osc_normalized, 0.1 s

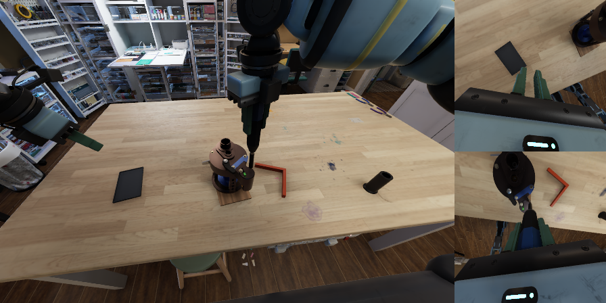R 491 -105 321, 0 -6 -100, 40 -92 5, 32. L 521 296 275, 31 -22 -93, -57 -82 1, 17. Base. Head -6 45. Camera 203 -9 530, 70 -8 -71, -11 -99 0

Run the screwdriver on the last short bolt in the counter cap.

[0.003, -0.016, 0.002, 0.026, -0.001, 0.000, 1.00, 0.000, 0.000, 0.000, 0.000, 0.000, 0.000, 0.71, 0.000, 0.000, 0.000, 0.000, 0.000]
